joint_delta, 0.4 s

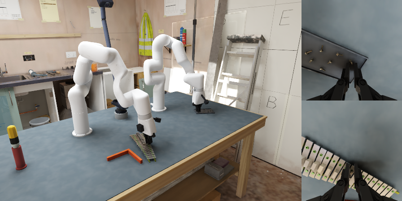R joints 53 20 -25 129 31 33 87, 471 -93 40, -2 15 -99, 99 11 -1, 10. L joints 13 -4 -52 160 -12 22 -39, 319 524 32, 1 3 -100, -19 -98 -3, 10. Camera 1304 -710 613, -75 58 -31, 61 79 -2

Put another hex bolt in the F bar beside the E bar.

R501497498500497502503499 L508517495502530486478490
